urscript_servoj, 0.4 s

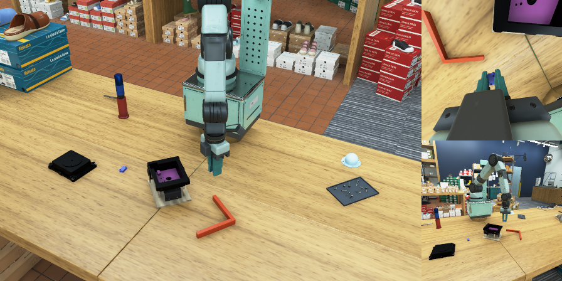R joints -26 42 1 121 -3 17 58, 356 155 106, 0 0 -100, -47 -89 0, 16. Camera 1320 670 973, -72 -40 -57, -48 88 0
servoj([-0.4569, 0.7275, 0.0254, 2.1176, -0.0535, 0.2983, 1.0078])
rq_move(212)

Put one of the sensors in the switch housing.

servoj([-0.2399, 0.7134, 0.0374, 2.0431, -0.0583, 0.3865, 0.9506])
rq_move(255)
